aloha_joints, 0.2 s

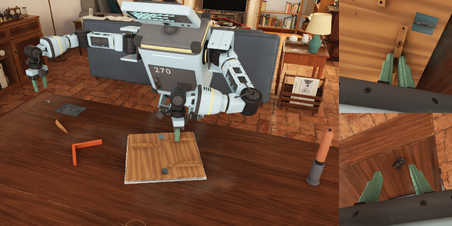R joints 128 100 -101 80 -91 86 76, 322 -719 91, 1 0 -100, -99 12 -1, 52. L joints 95 38 -76 115 -109 96 9, 444 147 33, 0 0 -100, -91 -42 0, 10. Torso joints 357. Base. Camera 1484 485 784, -82 -29 -50, -34 94 1
[1.666, 0.662, -1.321, 2.007, -1.894, 1.684, 0.150, 0.09, 2.233, 1.750, -1.754, 1.392, -1.585, 1.506, 1.333, 0.47, 0.357, 0.000, 0.000, 0.000]

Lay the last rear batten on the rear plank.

[1.663, 0.662, -1.324, 2.006, -1.898, 1.681, 0.149, 0.19, 2.233, 1.750, -1.754, 1.391, -1.585, 1.506, 1.333, 0.47, 0.356, 0.000, 0.000, 0.000]
